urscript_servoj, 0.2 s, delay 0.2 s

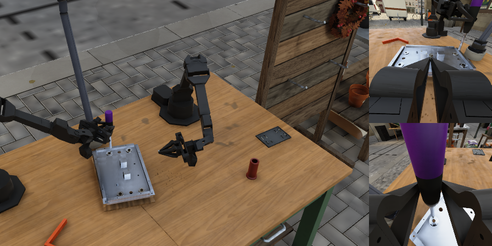R joints 64 2 121 99 39 62, 151 5 951, -25 90 -34, 96 27 0, 31. L joints 24 27 103 80 84 51, 358 120 900, -42 -88 -20, -90 43 0, 2. Camera 1455 -764 2194, -58 52 -63, 63 77 7
servoj([1.1156, 0.0423, 2.1080, 1.7261, 0.6814, 1.0765]) # right
rq_move(135) # right
servoj([0.4173, 0.4630, 1.7903, 1.3953, 1.4653, 0.8903]) # left
rq_move(249) # left

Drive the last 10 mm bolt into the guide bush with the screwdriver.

servoj([1.1155, 0.0231, 2.0941, 1.6805, 0.6730, 1.1277]) # right
rq_move(174) # right
rq_move(255) # left
